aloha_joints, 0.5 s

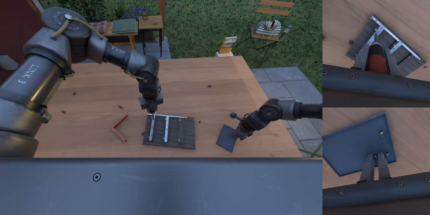R joints 70 61 -123 102 -42 -19 -106, 350 -445 16, -1 0 -100, 79 -61 -1, 10. L joints 92 2 -121 100 -60 -4 27, 449 49 152, 1 1 -100, 34 -94 0, 31. Torso joints 834. Base. Head 0 60. Camera 117 0 753, 50 0 -87, 0 -100 0
[1.608, 0.038, -2.108, 1.750, -1.045, -0.064, 0.467, 0.29, 1.219, 1.062, -2.144, 1.787, -0.726, -0.327, -1.853, 0.09, 0.834, 0.000, 0.000, 0.000, -0.001, 1.048]

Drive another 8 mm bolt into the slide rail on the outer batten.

[1.605, 0.039, -2.108, 1.747, -1.042, -0.061, 0.463, 0.09, 1.218, 1.077, -2.146, 1.789, -0.721, -0.325, -1.867, 0.09, 0.834, 0.000, 0.000, 0.000, 0.001, 1.046]
